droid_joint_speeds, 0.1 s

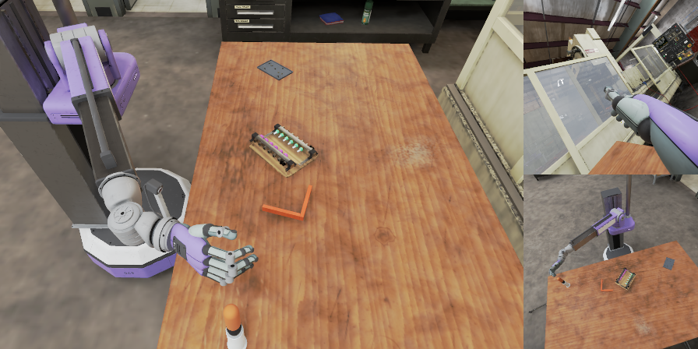R joints 63 90 265 97 -44 -24, 619 -701 1119, 95 28 -13, 31 -90 31, 0, tips 64 95 80, 23 89 110, 5 93 116, -14 87 111, -33 76 96. Torso joints 598. Base. Camera 653 -1021 1655, -1 66 -75, 100 2 0

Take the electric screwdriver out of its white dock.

[0.09, -0.20, 0.036, 0.33, 0.37, -0.01, 1.00, 0.000, 0.000, 0.000, 0.000, 0.000, 0.000, 0.000, 0.000, 0.000, 0.000, 0.000, 0.000, 0.000, 0.000, 0.000, 0.000, 0.000, 0.000, 0.00]
